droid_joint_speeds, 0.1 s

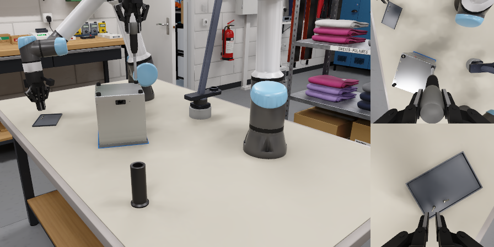R joints -21 15 119 130 83 38, 561 -439 817, -2 13 -99, 86 50 5, 12. L joints 48 2 80 82 91 135, 297 -42 1165, 1 1 -100, -100 6 -1, 34. Camera 964 1124 1275, -58 -74 -35, -79 62 0

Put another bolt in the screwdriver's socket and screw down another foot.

[0.01, 0.02, -0.01, 0.03, 0.04, -0.01, 0.86, 0.00, 0.00, 0.01, 0.01, 0.00, 0.00, 0.72]
